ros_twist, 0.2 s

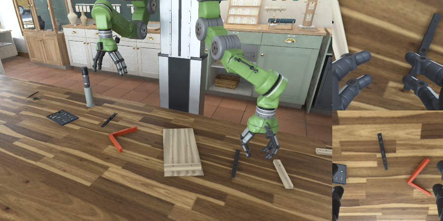R 345 -177 257, 0 0 -100, 0 100 0, 126, tips 18 -74 147, 18 74 147, -18 74 147, -18 -74 147. L 450 512 74, 0 -1 -100, 29 -96 0, 44, tips 18 30 146, 18 -30 146, -18 -29 146, -18 30 146. Base. Camera 1195 519 589, -80 -39 -46, -43 90 -1

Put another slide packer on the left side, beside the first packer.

right_twist: {linear: {x: 0.000, y: 0.000, z: 0.000}, angular: {x: 0.00, y: 0.00, z: 0.00}}
right_gripper: {position: 0.126}
right_thumb: {thumb_x: 0.000, thumb_y: 0.000, thumb_z: 0.000}
right_index: {index_x: 0.000, index_y: 0.000, index_z: 0.000}
right_middle: {middle_x: 0.000, middle_y: 0.000, middle_z: 0.000}
right_ring: {ring_x: 0.000, ring_y: 0.000, ring_z: 0.000}
left_twist: {linear: {x: -0.015, y: 0.035, z: 0.004}, angular: {x: -0.01, y: -0.03, z: 0.18}}
left_gripper: {position: 0.044}
left_thumb: {thumb_x: 0.000, thumb_y: 0.000, thumb_z: 0.000}
left_index: {index_x: 0.000, index_y: 0.000, index_z: 0.000}
left_middle: {middle_x: 0.000, middle_y: 0.000, middle_z: 0.000}
left_ring: {ring_x: 0.000, ring_y: 0.000, ring_z: 0.000}
cmd_vel: {linear: {x: 0.000, y: 0.000}, angular: {z: 0.00}}
